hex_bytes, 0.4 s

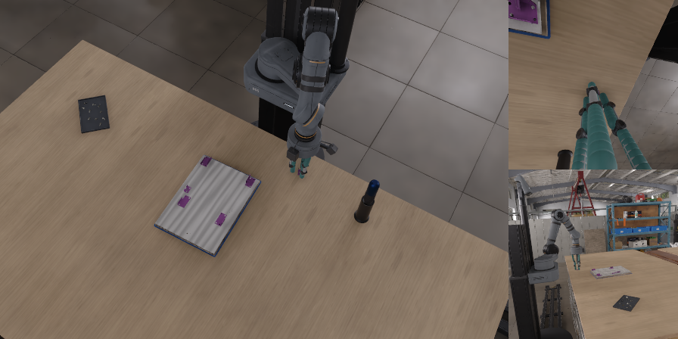R 170 1457 926, 0 100 0, -41 0 91, 26. Base. Camera 1475, 1 84 54, 100 -2 0

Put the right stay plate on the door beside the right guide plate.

7F7804815800800800F3F800800800
